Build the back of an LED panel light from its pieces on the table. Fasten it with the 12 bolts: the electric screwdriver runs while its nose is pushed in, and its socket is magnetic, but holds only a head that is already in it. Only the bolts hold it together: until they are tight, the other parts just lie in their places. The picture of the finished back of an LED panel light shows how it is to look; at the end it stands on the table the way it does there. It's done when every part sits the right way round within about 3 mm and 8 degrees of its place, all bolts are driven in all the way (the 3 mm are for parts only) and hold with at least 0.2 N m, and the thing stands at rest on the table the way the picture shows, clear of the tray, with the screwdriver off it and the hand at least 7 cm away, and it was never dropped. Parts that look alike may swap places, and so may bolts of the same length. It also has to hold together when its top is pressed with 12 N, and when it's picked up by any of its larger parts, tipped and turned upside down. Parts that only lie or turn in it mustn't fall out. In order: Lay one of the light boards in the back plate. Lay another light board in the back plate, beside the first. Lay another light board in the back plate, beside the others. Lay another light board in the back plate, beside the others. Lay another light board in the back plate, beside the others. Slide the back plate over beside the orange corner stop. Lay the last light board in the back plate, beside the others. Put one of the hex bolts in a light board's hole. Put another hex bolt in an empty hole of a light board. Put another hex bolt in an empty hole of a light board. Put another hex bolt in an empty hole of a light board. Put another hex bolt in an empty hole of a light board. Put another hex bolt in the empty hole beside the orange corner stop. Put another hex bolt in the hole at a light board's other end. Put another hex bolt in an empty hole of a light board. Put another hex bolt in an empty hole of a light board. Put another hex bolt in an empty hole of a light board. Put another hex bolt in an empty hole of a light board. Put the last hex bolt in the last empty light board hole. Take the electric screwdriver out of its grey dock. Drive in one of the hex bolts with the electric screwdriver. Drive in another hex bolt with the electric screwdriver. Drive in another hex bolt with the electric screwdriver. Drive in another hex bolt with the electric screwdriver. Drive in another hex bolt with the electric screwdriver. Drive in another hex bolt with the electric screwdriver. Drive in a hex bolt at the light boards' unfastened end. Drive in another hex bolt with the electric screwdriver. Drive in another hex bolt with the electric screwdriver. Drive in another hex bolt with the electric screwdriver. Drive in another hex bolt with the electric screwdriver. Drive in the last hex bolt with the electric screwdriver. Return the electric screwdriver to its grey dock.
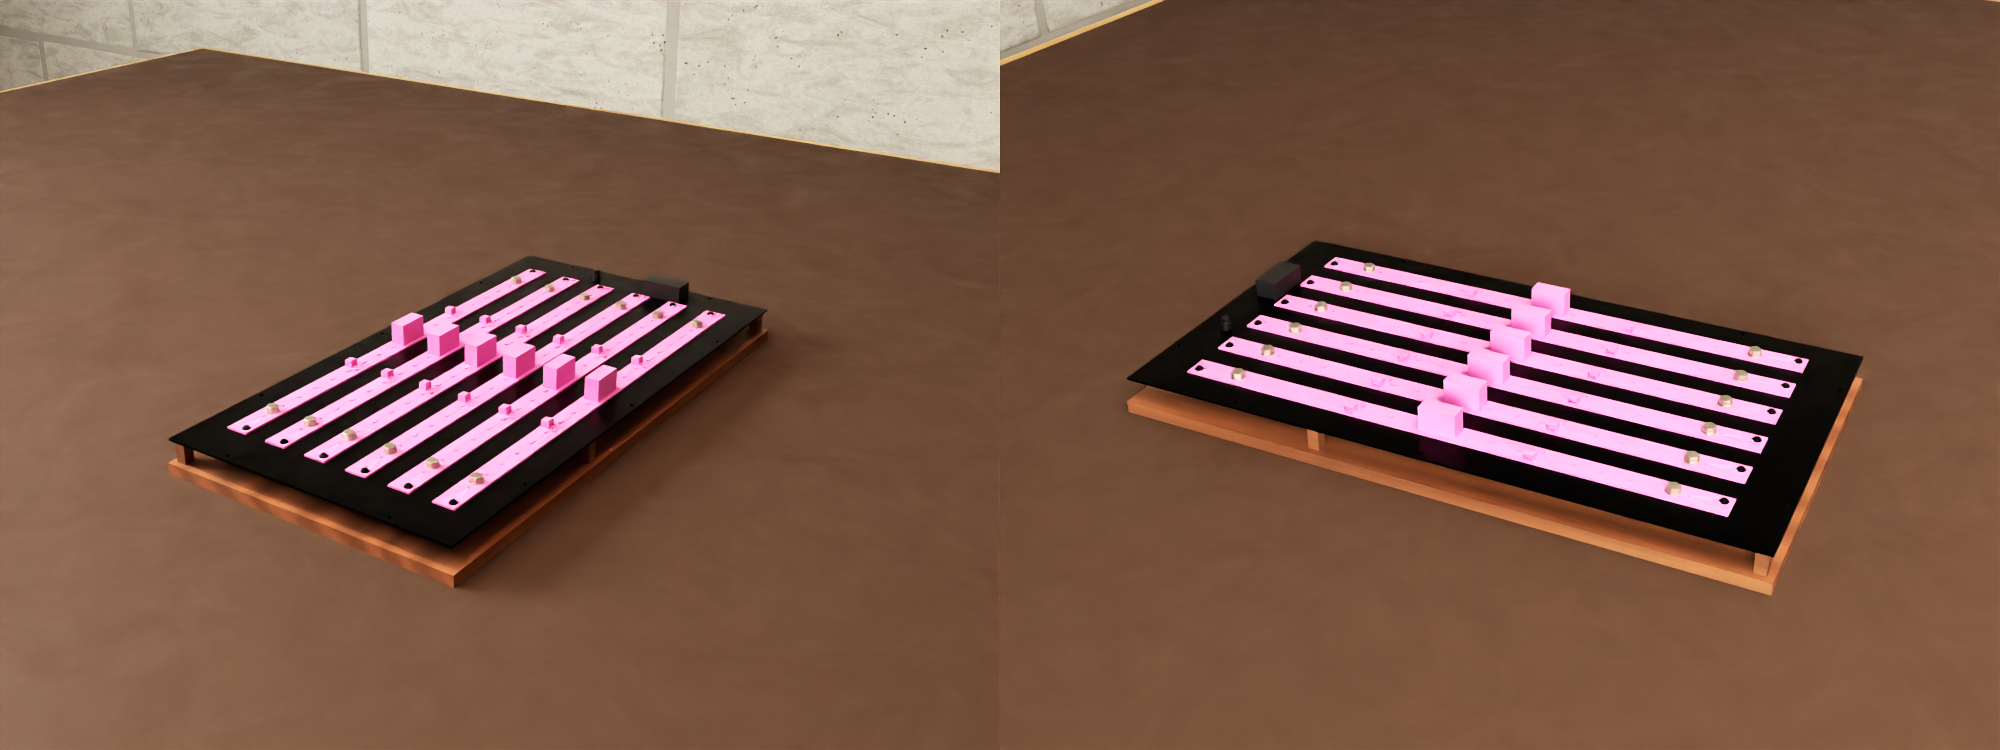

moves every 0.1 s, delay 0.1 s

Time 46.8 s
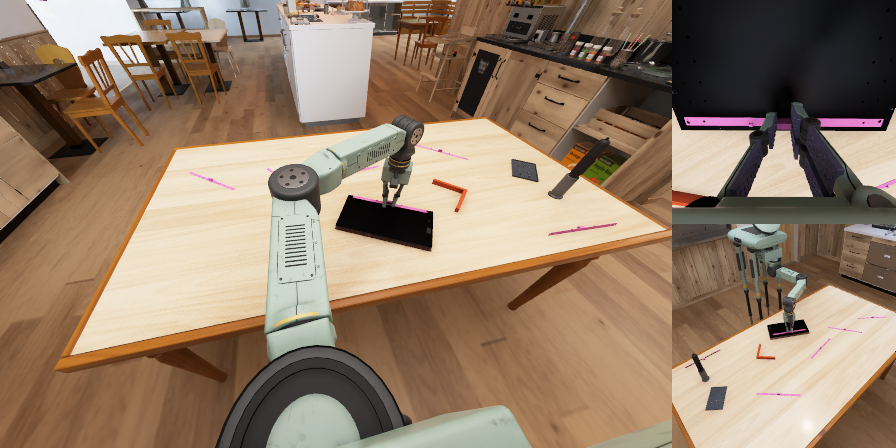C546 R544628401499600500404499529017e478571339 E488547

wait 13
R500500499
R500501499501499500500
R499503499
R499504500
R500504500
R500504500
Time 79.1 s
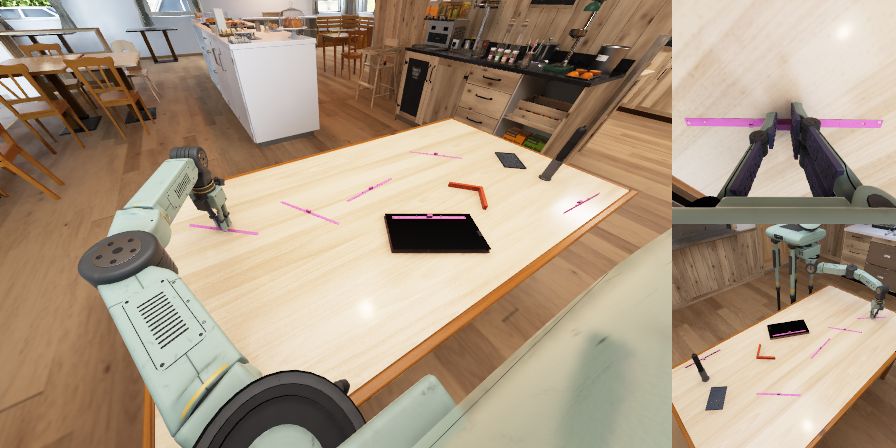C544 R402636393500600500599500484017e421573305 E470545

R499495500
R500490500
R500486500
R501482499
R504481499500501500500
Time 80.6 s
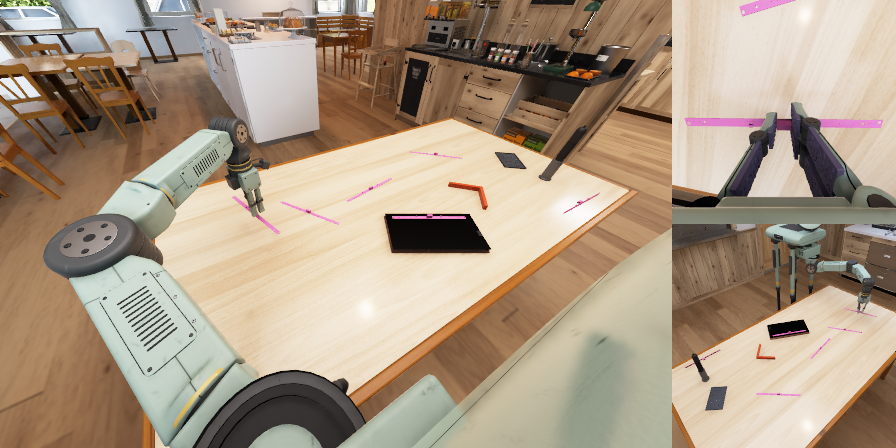C544 R440616392500600500569500427017e422562304 E470545

R547489501500523500500
R547490501500523499500
R547491500500524499500
R547492500500523500500
R549491499500524500500
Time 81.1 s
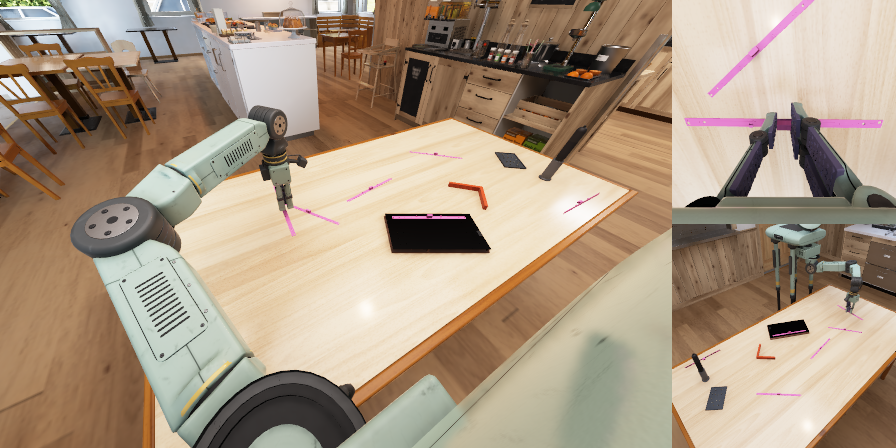C544 R465611393500600500531500405017e428559311 E470545

R549492499499523500500
R549494500499523500500
R549496500500524500500
R550497500500524499500
R549497500500523499500
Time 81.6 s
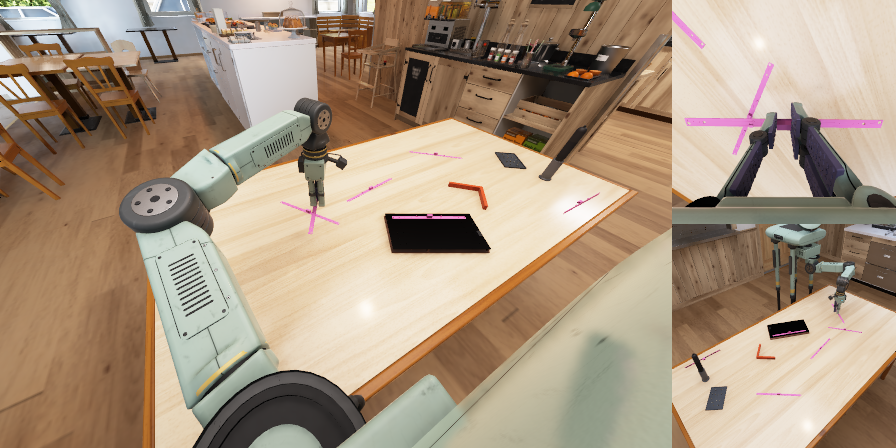C544 R489608392499600499491499400017e437558319 E470545

R549498499500524499500
R548500498501523500500
R549501497500524500500
R549501498500524500500
R550502499500524499500
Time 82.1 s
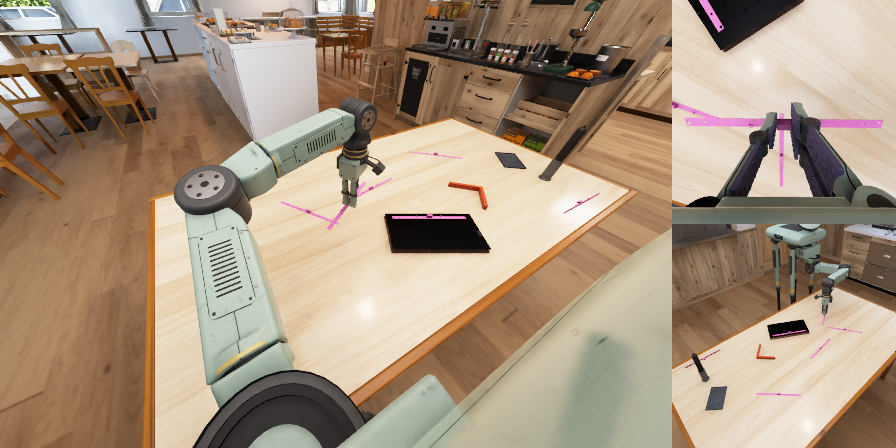C544 R518607392499600499445499416017e455558330 E470545

R549503499500523499500
R549503498500524500500
R547503498501523500500
R546505499501523499500
R546506501501523499500
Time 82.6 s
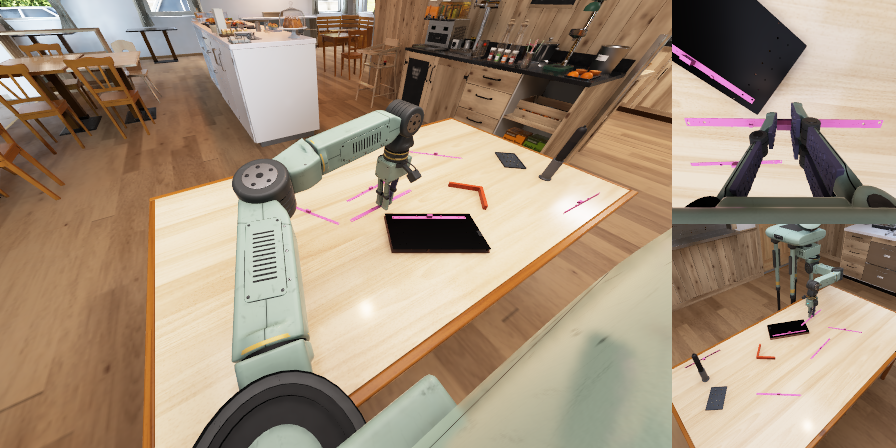C544 R545609391500600499414499448017e474560337 E470545

R547506500500523500500
R549504499500524500500
R547503499501523500500
R544502499501521500500
R536502499501517499500
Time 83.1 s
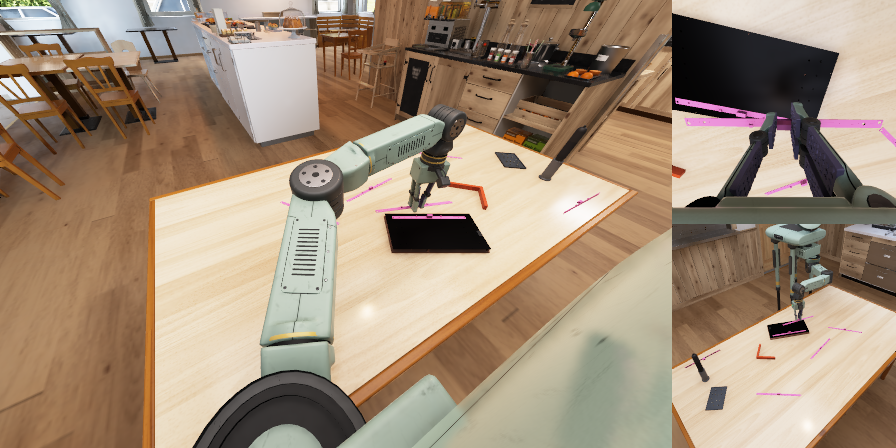C544 R570611391499600499401499489017e498562339 E470545

R523502500501511499500
R511501501500506500500
R504500501500503500500
R501500500
hold
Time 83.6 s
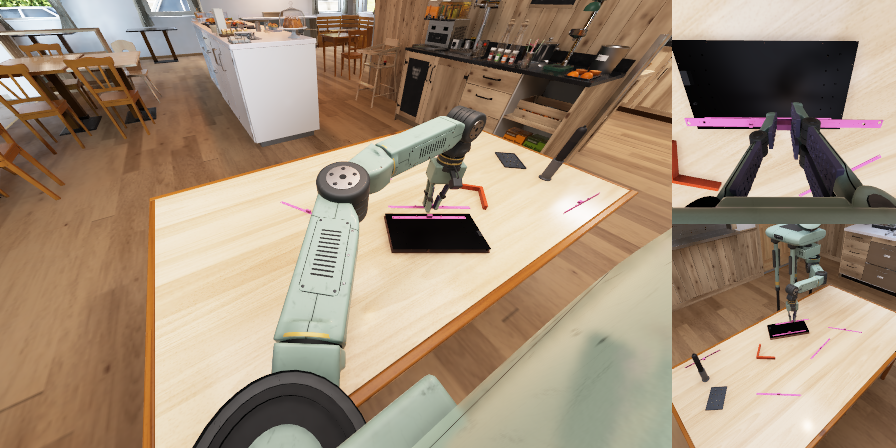C544 R576612391499600500400499500017e504562338 E470545

hold
hold
B500498500
B500491500
B499483500
B499478500
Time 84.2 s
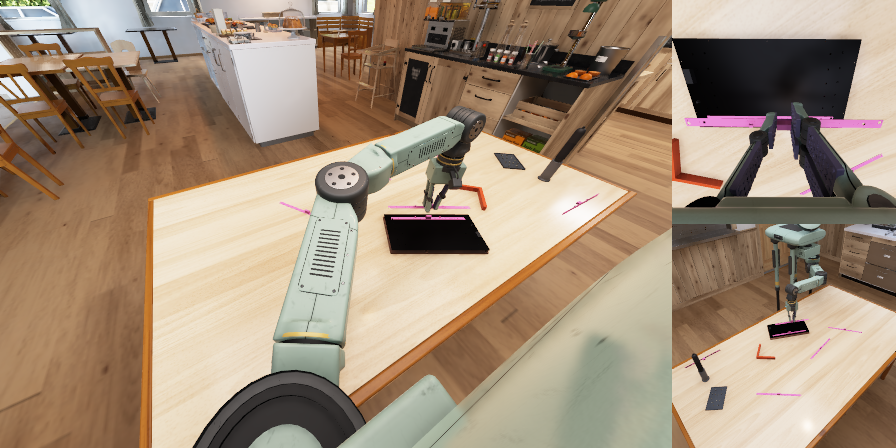C544 R579612392500600500400500500017e506562340 E470545

B499481500
hold
hold
hold
hold
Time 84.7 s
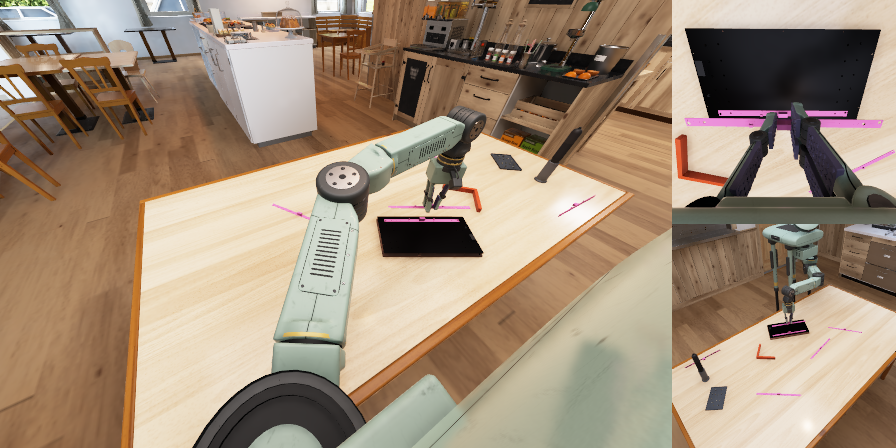C545 R573618384499600500400499501017e500569331 E470545

hold
hold
hold
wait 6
R500501500
R501504500
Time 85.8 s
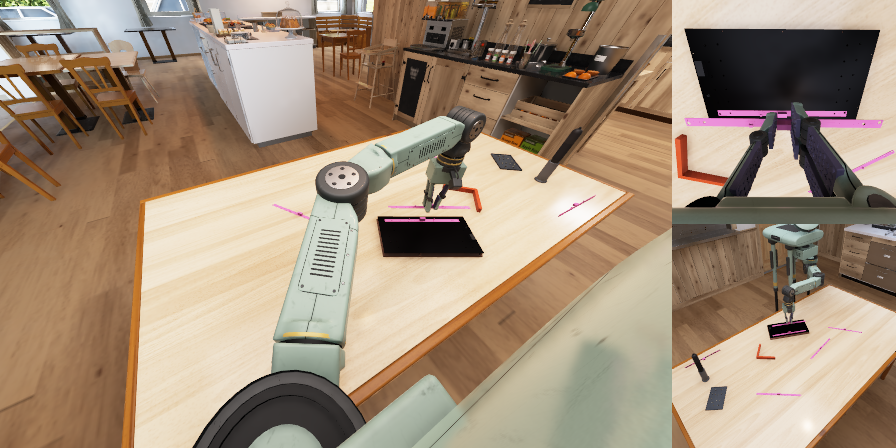C545 R573619384499600500400499501017e501569332 E470545

R502508501
R502511502
R502512502
R501510501
R501507501
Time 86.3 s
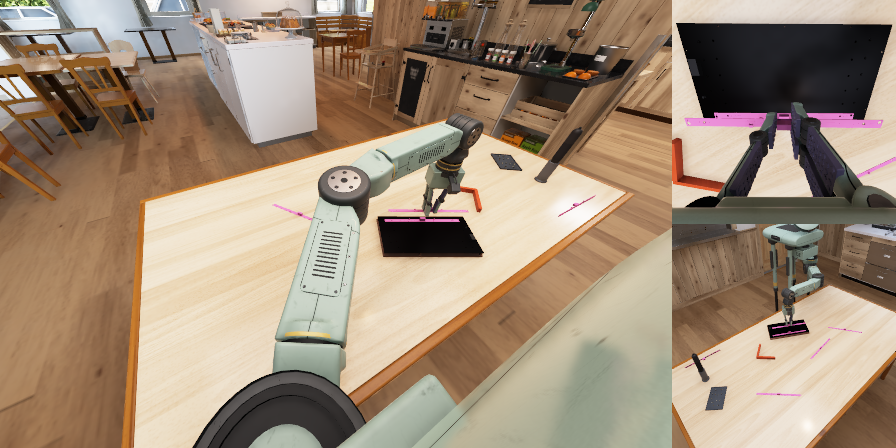C545 R574624385499600500400499501017e502571332 E470545

hold
hold
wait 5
R500501499
R500502497
R499507496
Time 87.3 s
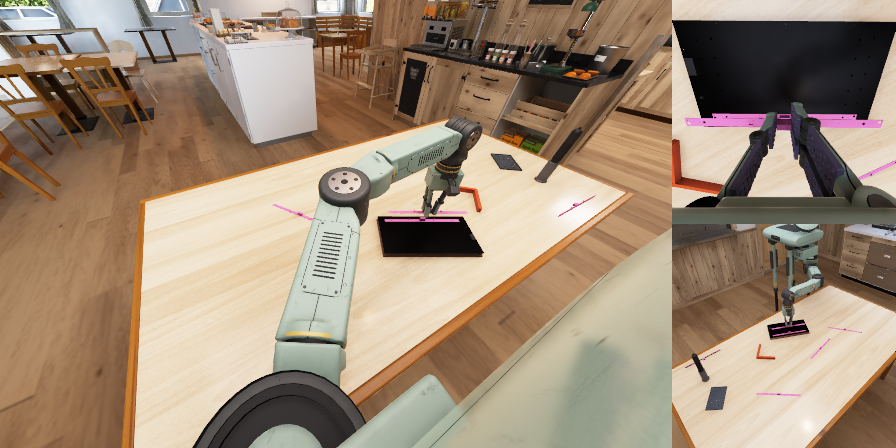C545 R574625385499600500400499501017e501572332 E470545

R499513496
R500518497
R501520499
R501518499
R501512500
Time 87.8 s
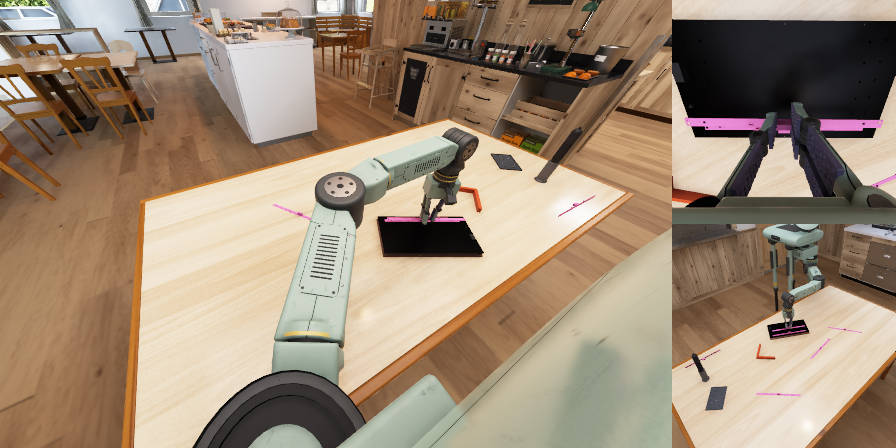C545 R574633383499600500400499501017e500576333 E470545

R501505500
R500502500
hold
hold
hold
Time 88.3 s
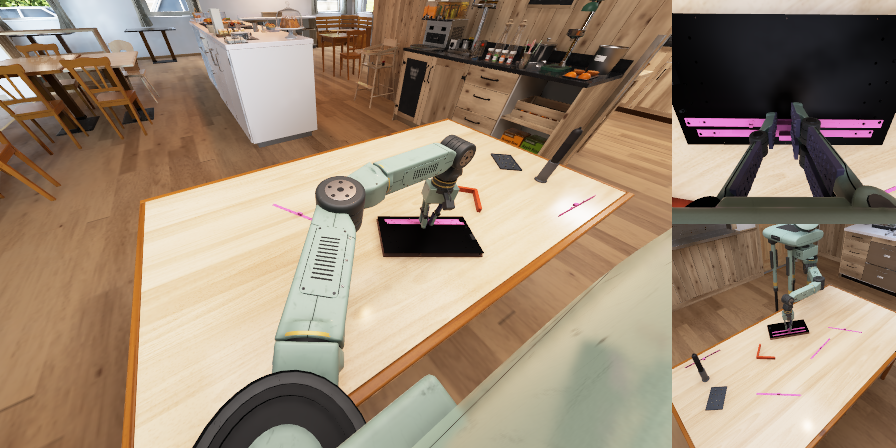C545 R574635383499600500400499501017e500577333 E470545

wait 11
R500501499500499500500
hold
R499502500
R499503500
R500504500
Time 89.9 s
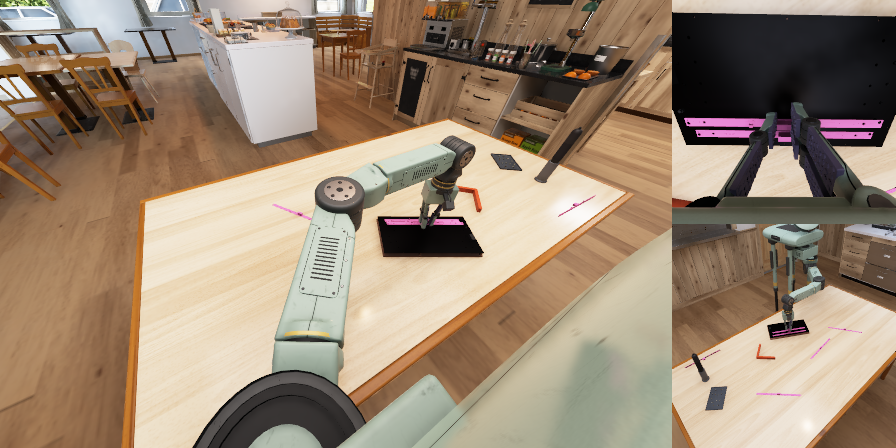C545 R574636383499600500400499500017e499578333 E470545

R500504500
R500503500
hold
hold
hold
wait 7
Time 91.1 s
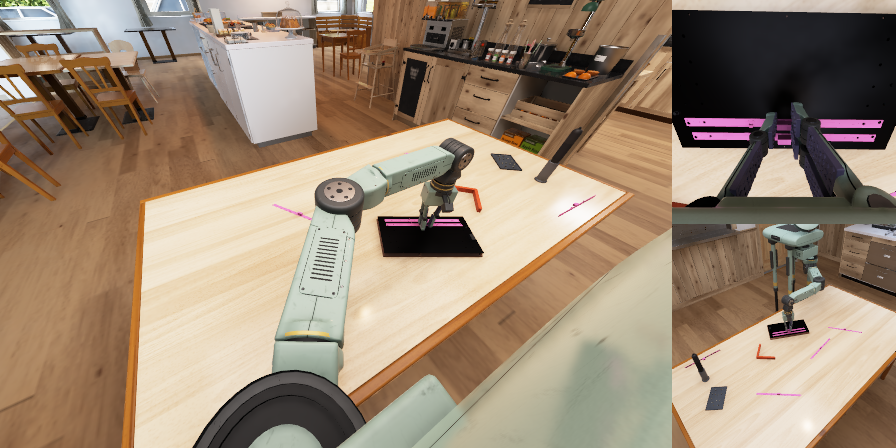C545 R574637383499600500400499500017e499578333 E470545

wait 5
R499500500
R499500499499500500500
R499501499
R500502500
hold
R500501500
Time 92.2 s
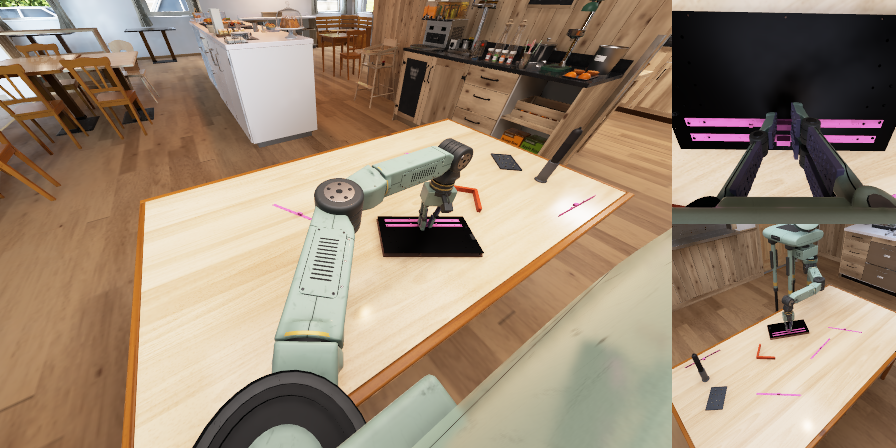C545 R574638383499600499400499500017e499578333 E470545

hold
R500500500500500500514
R500500500500500500511
hold
hold
hold
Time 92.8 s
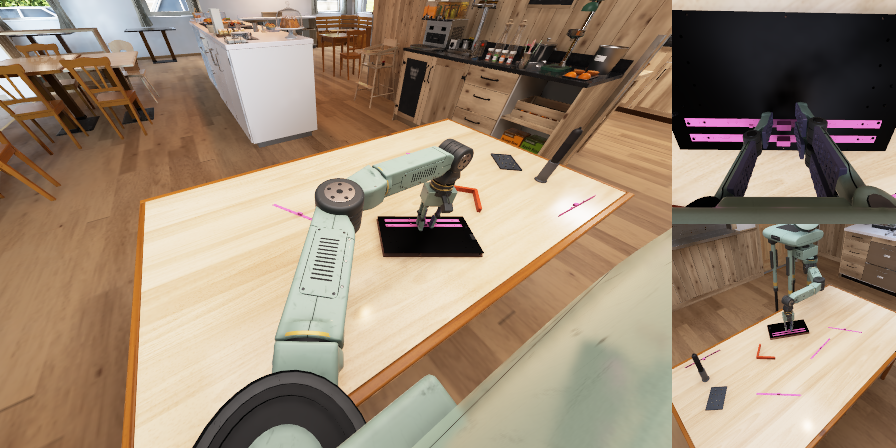C545 R574638383499600499400499500028e499578333 E470545

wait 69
R500497500
R498493501500499500505
R493488502500495500500
R485486502500490500500
R474485504500483500497
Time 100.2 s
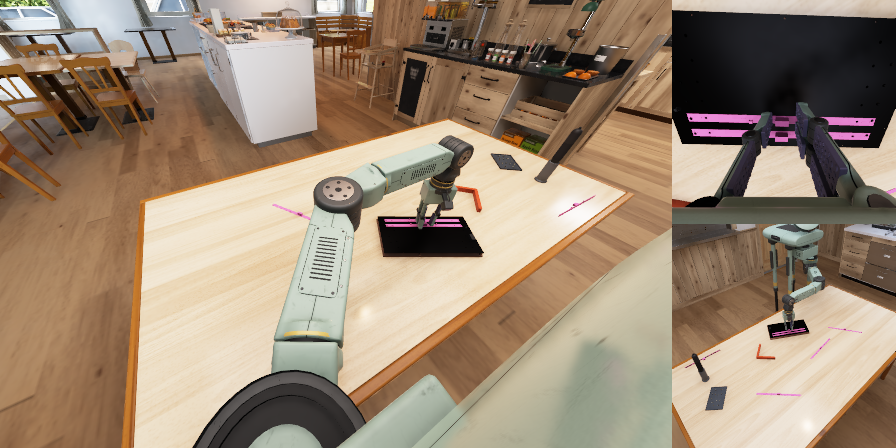C545 R572634383499600499400499495033e496576333 E470545

R465485505500477500500
R458486505500472500500
R455488504500470500500
R454489504499469500500
R454490505499469500500
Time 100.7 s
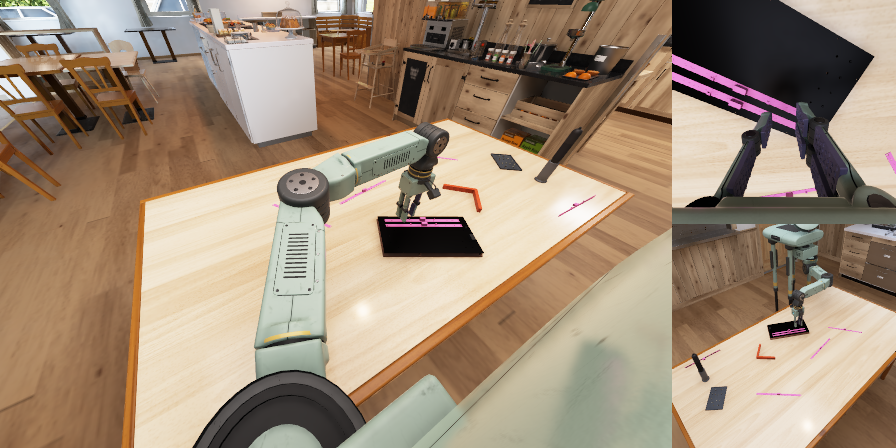C545 R551627386500600500414500449030e476572332 E470545

R456491506500469500500
R455492507500468500500
R454495506499469500500
R453497506499469500500
R453498505500469501500
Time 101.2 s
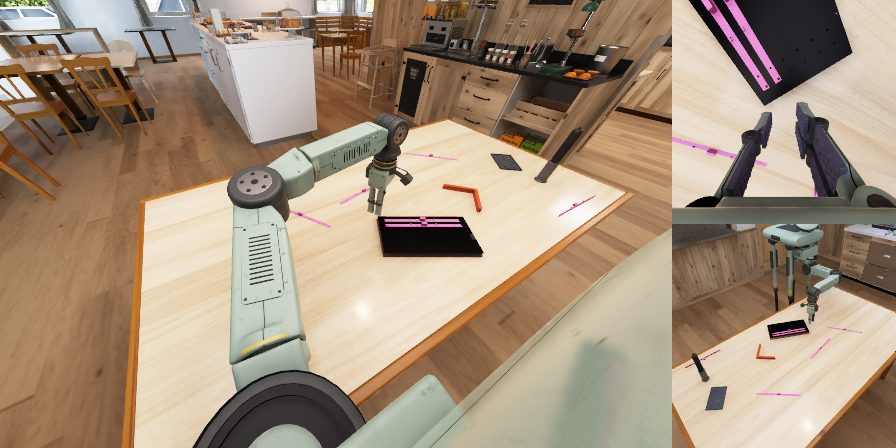C545 R526623389501600499457500410030e458569327 E470545

R453499505500469501500
R453502505500468500500
R453506506500468500500
R453508507499468500500
R455509507499470500500
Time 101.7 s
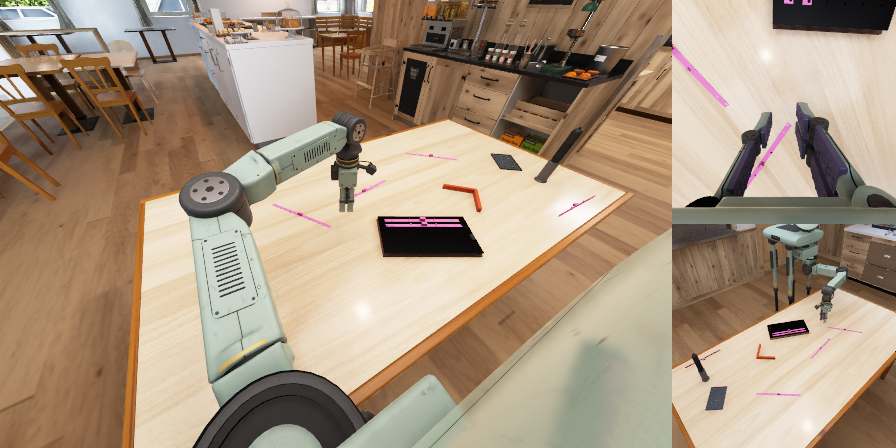C545 R501624391501600500515500401030e444569320 E470545

R453509508500469501500
R455510508500469501500
R456511508500469500500
R457512507500470500500
R458512506500472501500
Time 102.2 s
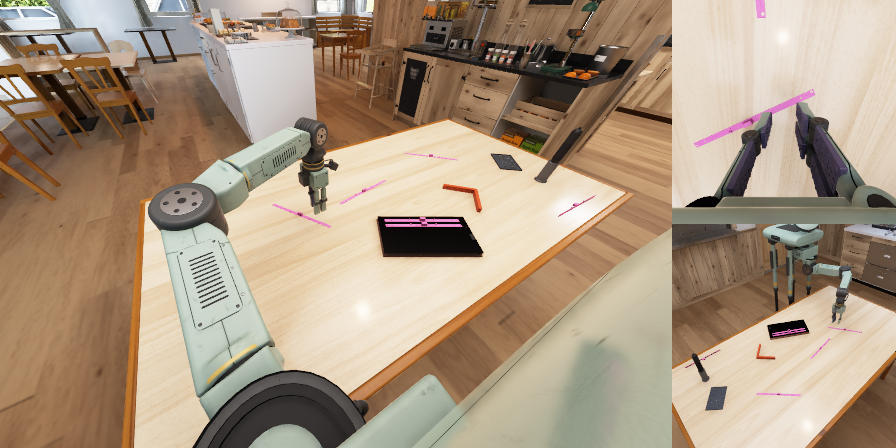C545 R476630396501600500567499426030e435571315 E470545

R464510504500476501500
R474508502500482500500
R484505501501489500500
R493502501501495500500
hold
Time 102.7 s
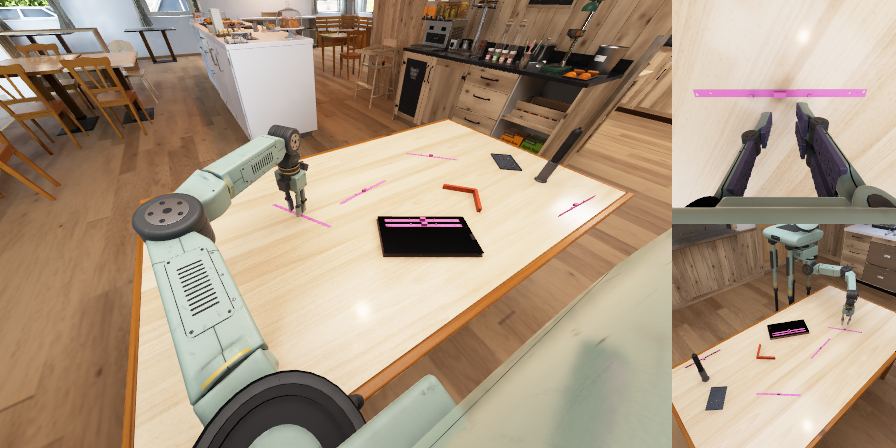C545 R462634397501600500589500454030e432572312 E470545

hold
hold
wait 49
R500501500500500500503
R501503503500500500503
R503506507500500500497
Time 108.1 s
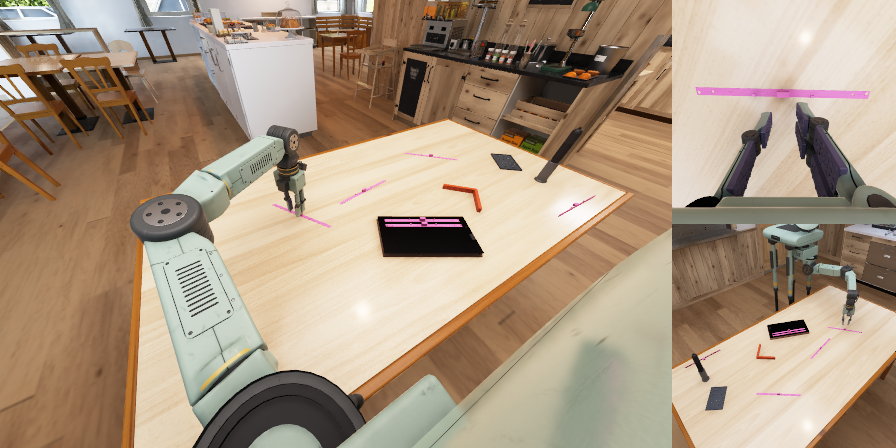C545 R462634397501600500589500454033e432573313 E470545

R506510512500501500500
R507514515
R507515514500501501500
R504513510
R502509505
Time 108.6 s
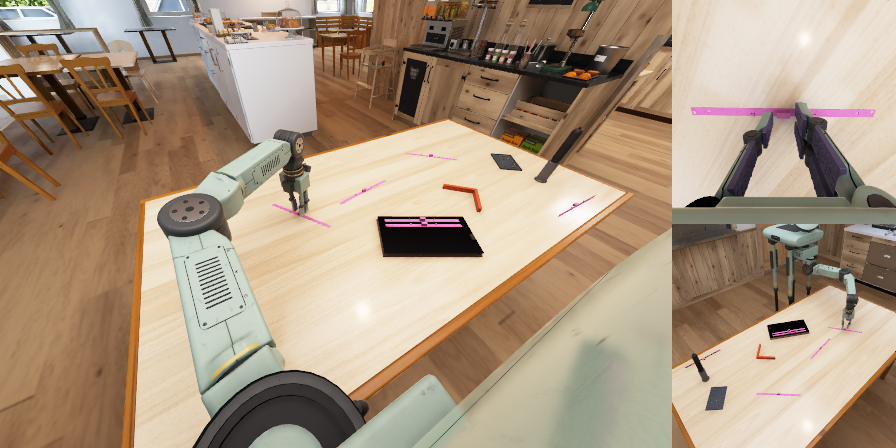C545 R465641404500600500588500452028e439577318 E470545

R500506502
R500503500
hold
hold
R500500500500500500485
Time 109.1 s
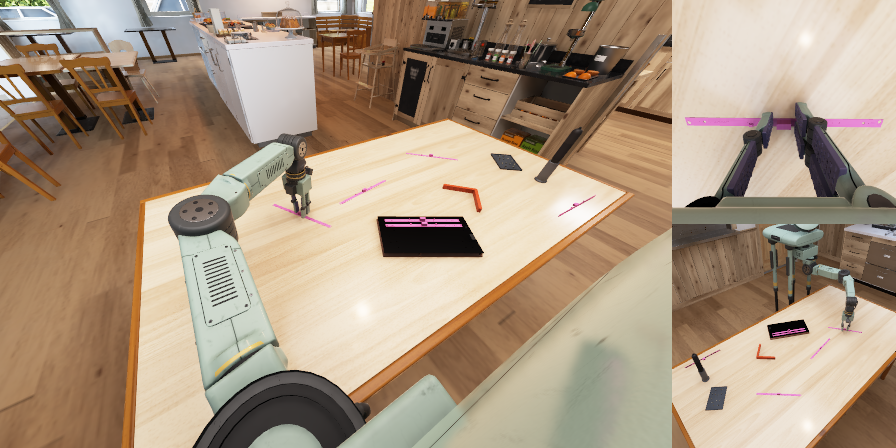C545 R465643405500600500588500453028e439577318 E470545

hold
hold
hold
hold
hold
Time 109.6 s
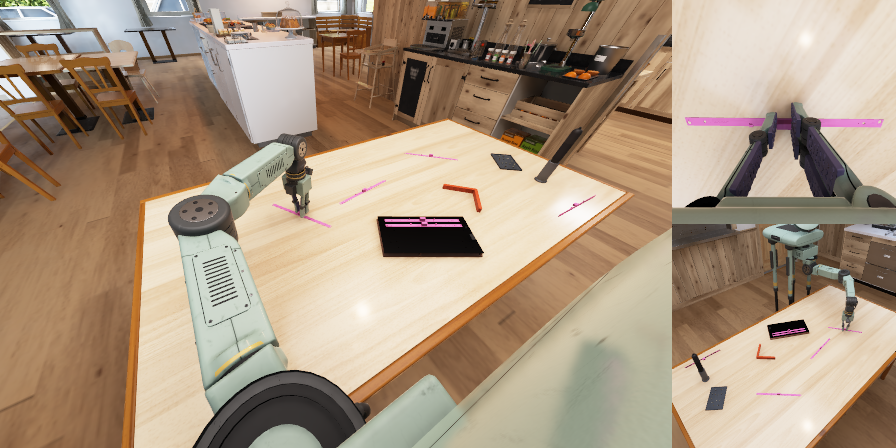C545 R465643405500600500588500453017e439578318 E470545

R500500500500500500494
hold
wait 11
R500498500
R500494500
R501487499
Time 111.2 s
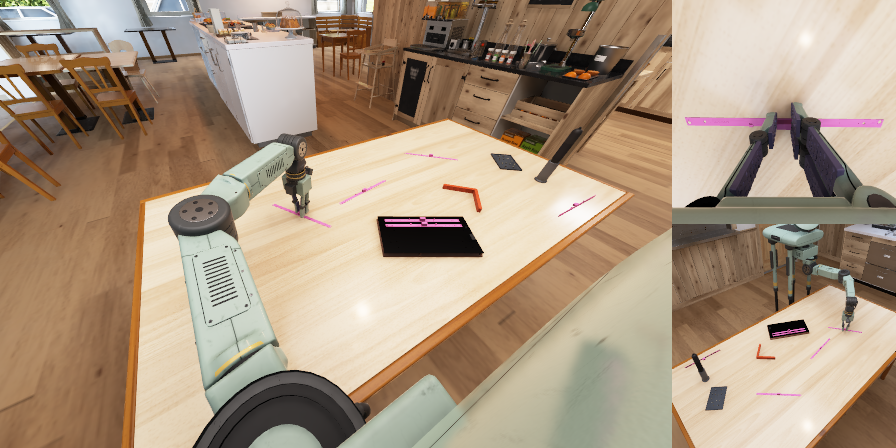C545 R465643405500600500588500453017e439577318 E470545

R504480499500502500500
R509476497500507500500
R520479494499514500500
R531485492499521500500
R541490491500527500500
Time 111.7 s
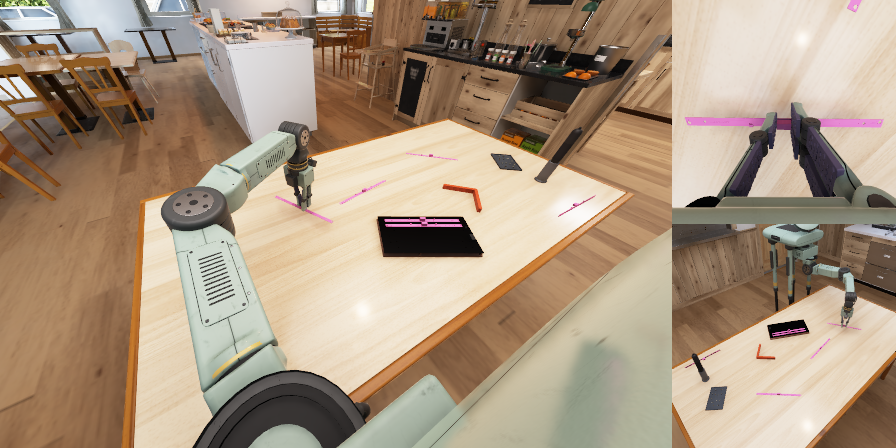C545 R471632403500600500580500440017e441572319 E470545

R545493490500531500500e509500506
R547494489500532499500
R547496488499533499500
R546496488499532500500
R547495488500532500500
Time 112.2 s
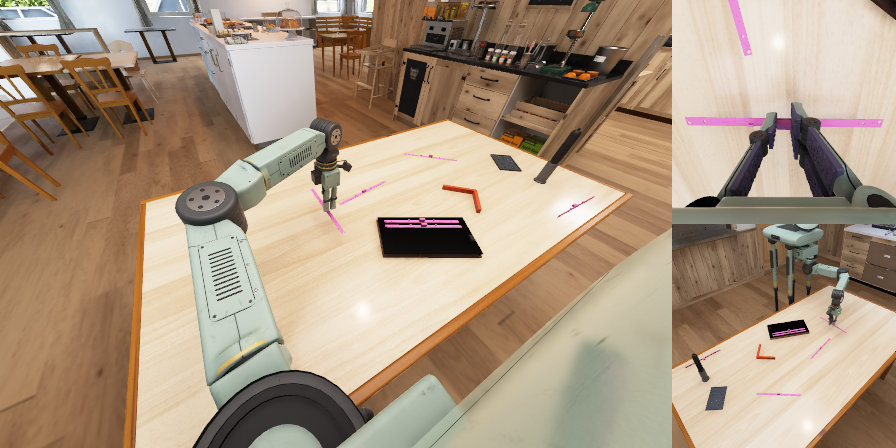C545 R495630397500600500534499406017e447572322 E470545

R548496488500532500500
R548497488500532500500
R548497487500533499500
R546498487500532499500
R545500488500532500500
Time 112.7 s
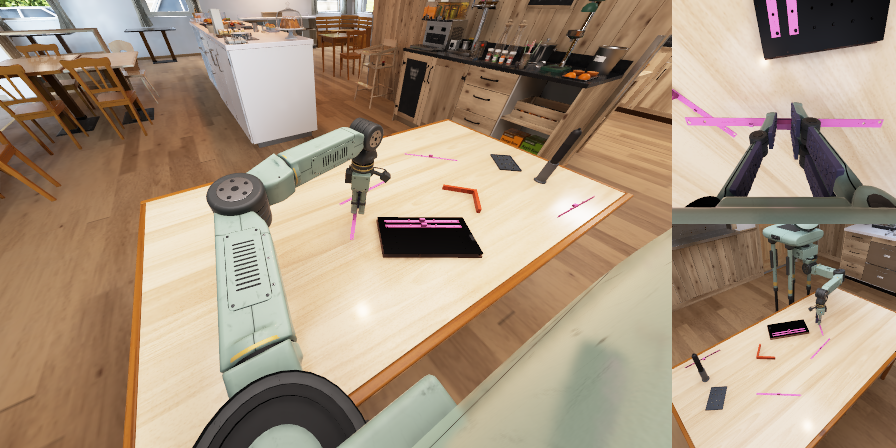C545 R521627390500600500473500404017e459571327 E470545

R545501489500532500500
R546501488500533500500
R546501488500532500500
R547502488500532499500
R546503488500532499500
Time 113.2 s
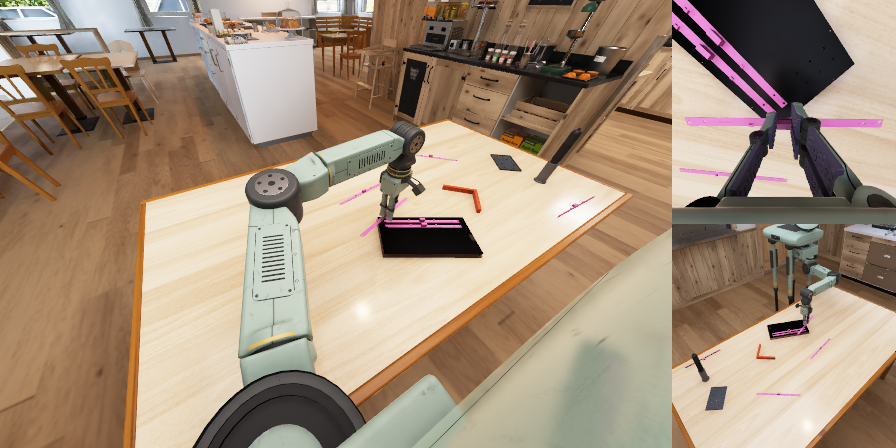C545 R546628384499600500423499436017e475572332 E470545

R545502488500533500500
R544502487500532500500
R539504489500528500500
R532507492501524500500
R522512496501516499500
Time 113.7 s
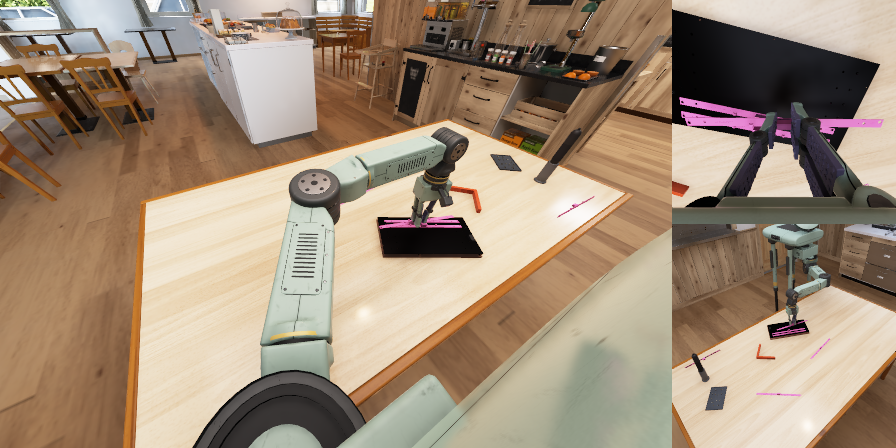C545 R569630378499600499401499489017e493574333 E470545

R512515498500508499500
R505514499
R501509499500501500500
hold
hold
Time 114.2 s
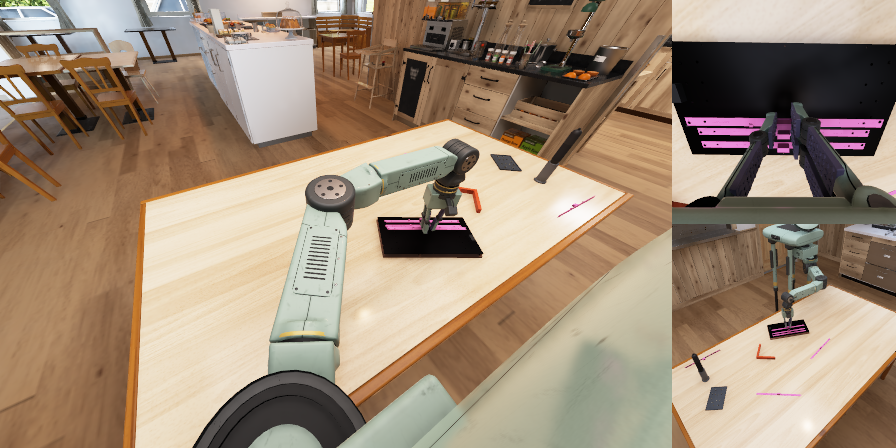C545 R574636377499600500400499500017e495577333 E470545

hold
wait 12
R500501500
R501502500499500499500
R501503500498500499500
R500503500
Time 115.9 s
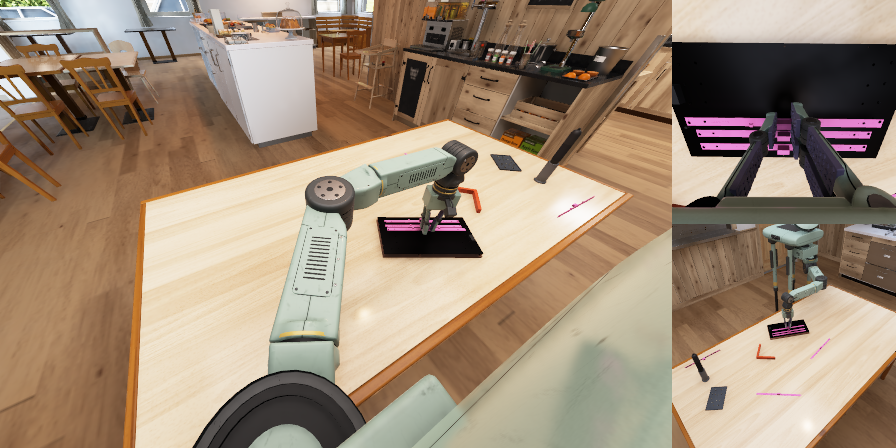C545 R574637377500600498400500500017e495578333 E470545

R500503500
R500503500
R500502500
hold
R500500500
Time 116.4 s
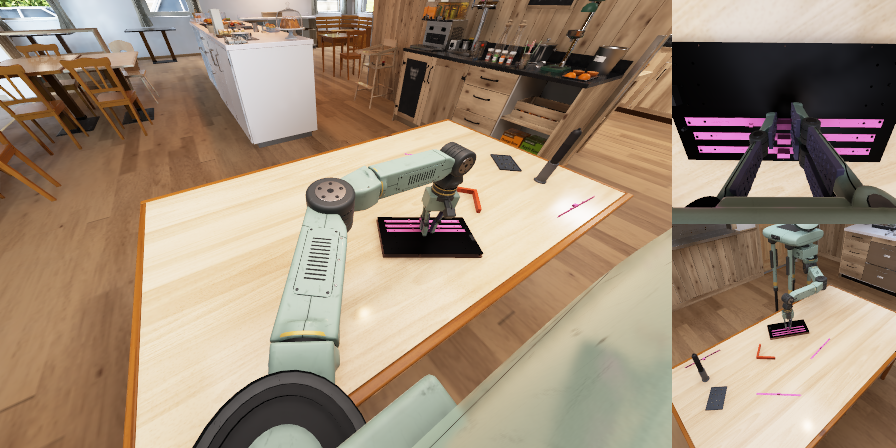C545 R574638377500600498400500500017e495578333 E470545

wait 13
R500501501501500500500
R500502501
R500503501
hold
R500502500
hold
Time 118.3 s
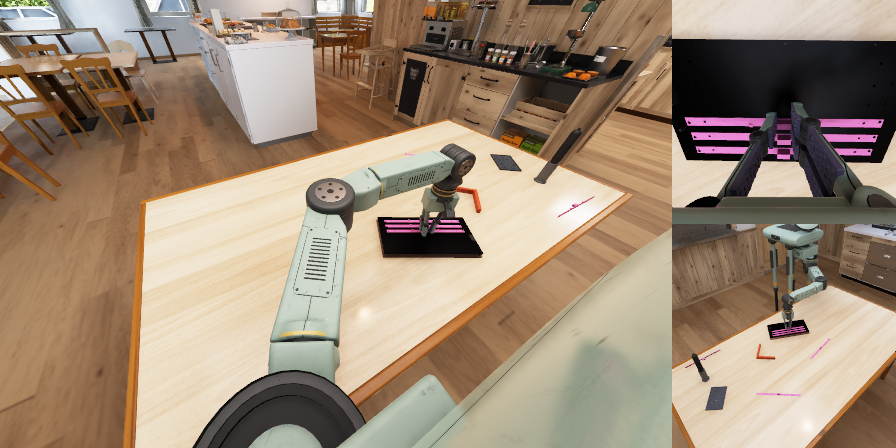C545 R574639377500600499400500500017e495579333 E470545

hold
R500500500500500500515
R500500500500500500511
hold
hold
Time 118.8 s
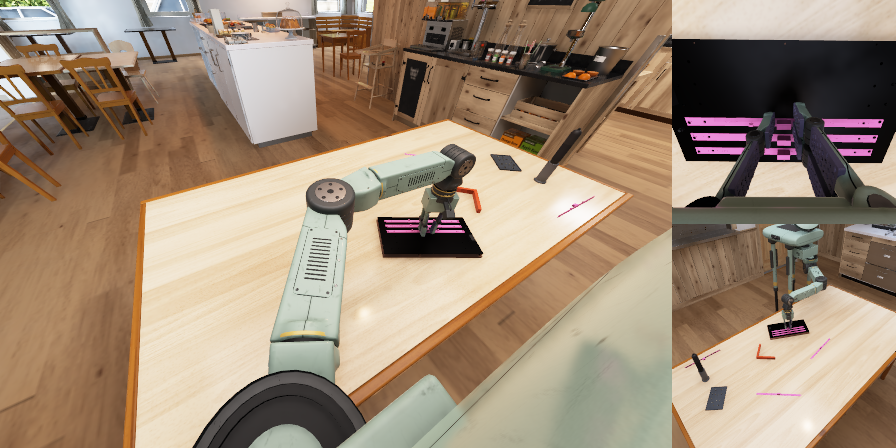C545 R574639377500600499400500500028e495579333 E470545

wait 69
R500499500
R501496500
R498492501500500500505
R491488501500499500500
R480487500500498500500
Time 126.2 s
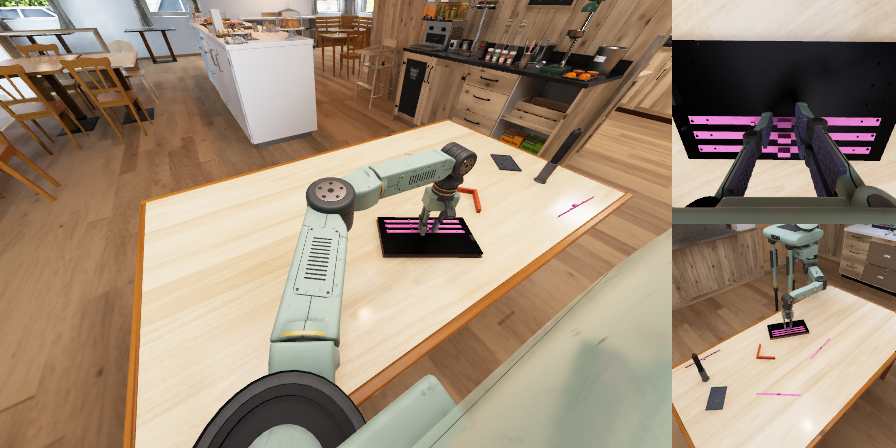C545 R573637377500600499400500500033e494577333 E470545

R468488499500497500497
R458489499500496500500
R454490499500495500500
R451491499499495500500
R452491500499495500500e459499492
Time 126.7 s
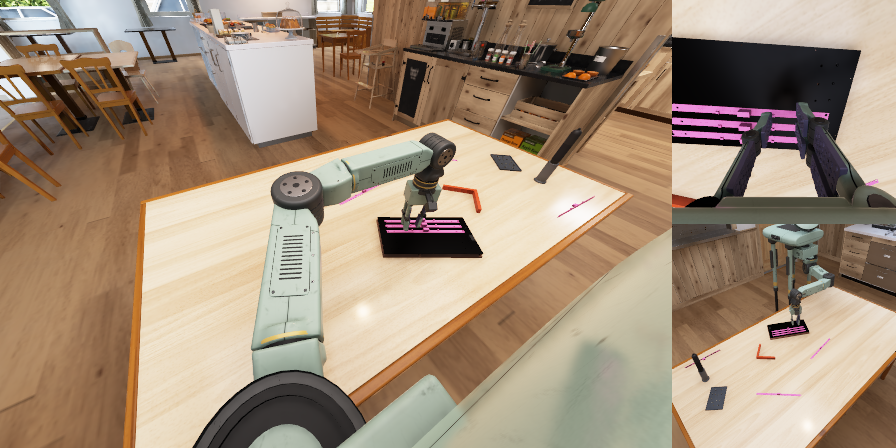C545 R553631377500600500400500493030e472574331 E470545

R454491501499495500500
R452490501500495500500
R451491500500495501500
R450492500499494501500
R452493500499495500500
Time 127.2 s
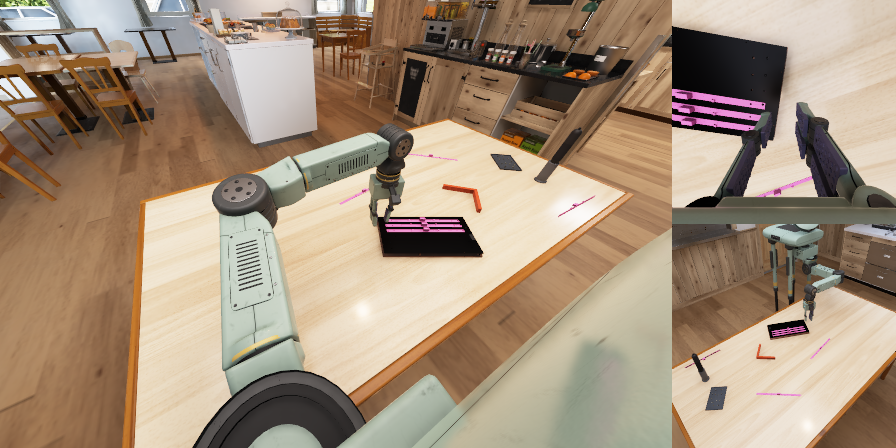C545 R527625377500600500401500483030e451572324 E470545

R453494500500495500500
R453495499500495501500
R452495498499495501500
R452495496499495500500
R451495496500495500500
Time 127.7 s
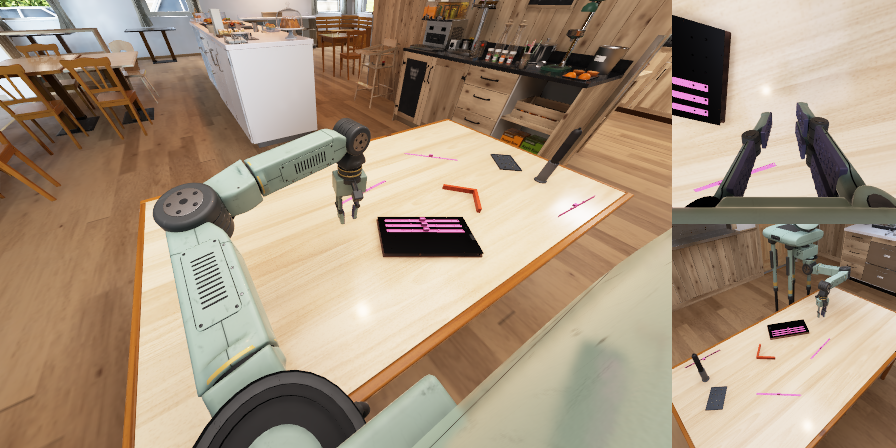C545 R501622376500600499403500474030e434570314 E470545

R451496497500495501500
R450498499500494501500
R450499500500494500500
R452500501499495500500
R453500501499495501500
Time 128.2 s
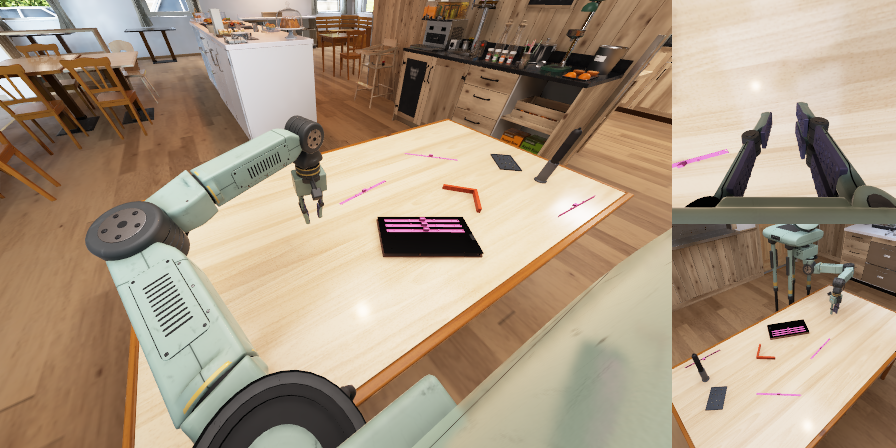C545 R475620375501600500407501464030e421570302 E470545

R452502500500495501500
R452502500500495500500
R452503500500495500500
R452503501500495501500
R452504501500495501500
